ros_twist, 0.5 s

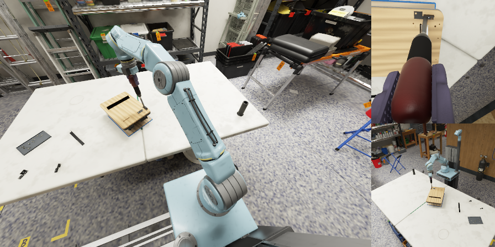R 654 210 290, -8 -4 -100, -70 -70 9, 34. Base. Camera 11 159 674, 59 -21 -78, -34 -94 0

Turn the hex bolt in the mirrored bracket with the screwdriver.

twist: {linear: {x: -0.011, y: 0.024, z: 0.002}, angular: {x: -0.12, y: -0.08, z: -1.70}}
gripper: {position: 0.025}
cmd_vel: {linear: {x: 0.000, y: 0.000}, angular: {z: 0.000}}
